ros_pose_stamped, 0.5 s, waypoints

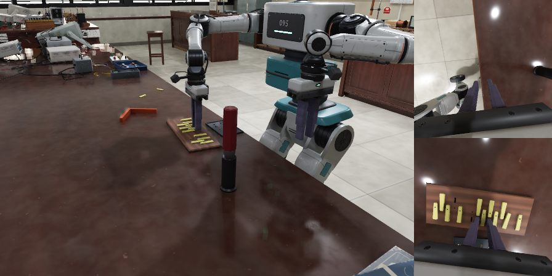R 498 -54 27, 0 0 -100, -14 -99 0, 23. L 359 369 120, 0 0 -100, 100 0 0, 27. Base. Camera 1022 988 489, -44 -80 -40, -88 48 0
right_pose: {position: {x: 0.4976, y: -0.0542, z: 0.0274}, orientation: {x: 0.998, y: -0.068, z: -0.001, w: 0.000}}
right_gripper: {position: 0.0227}
left_pose: {position: {x: 0.3586, y: 0.3693, z: 0.1197}, orientation: {x: 0.706, y: 0.708, z: -0.001, w: 0.003}}
left_gripper: {position: 0.0269}
base: {forward: 0.0000, left: 0.0000, turn_left: 0.000}

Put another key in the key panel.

right_pose: {position: {x: 0.5032, y: -0.1124, z: 0.0630}, orientation: {x: 1.000, y: -0.031, z: 0.005, w: 0.002}}
right_gripper: {position: 0.0267}
left_pose: {position: {x: 0.3585, y: 0.3693, z: 0.1198}, orientation: {x: 0.706, y: 0.708, z: -0.001, w: 0.003}}
